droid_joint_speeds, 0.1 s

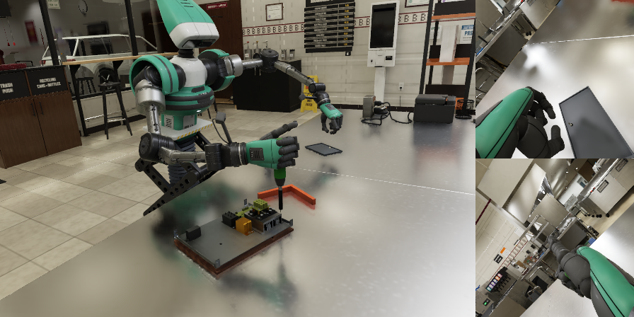R joints 40 32 3 67 110 -38 8, 706 -356 235, 50 87 4, 86 -50 11, 0, tips 65 95 80, 22 42 74, 5 40 74, -11 39 73, -29 45 75. L joints 113 63 -124 90 104 -31 -11, 589 307 66, 0 0 -100, -87 50 0, 4, tips 17 -34 106, 18 -61 108, 7 -43 74, -10 -40 66, -21 -39 59. Torso joints 207. Base. Camera 1034 -1159 484, -51 80 -32, 85 52 -6

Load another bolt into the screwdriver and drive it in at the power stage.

[-0.01, -0.04, 0.04, -0.05, 0.03, -0.04, -0.10, 1.00, 0.000, 0.000, 0.000, 0.000, 0.000, 0.000, 0.000, 0.000, 0.000, 0.000, 0.000, 0.000, 0.000, 0.000, 0.000, 0.00, 0.00, 0.00, 0.00, 0.00, 0.00, 0.00, 0.97, 0.000, 0.000, 0.000, 0.000, 0.000, 0.000, 0.000, 0.000, 0.000, 0.000, 0.000, 0.000, 0.000, 0.000, 0.000, 0.000, 0.000, 0.000, 0.00]
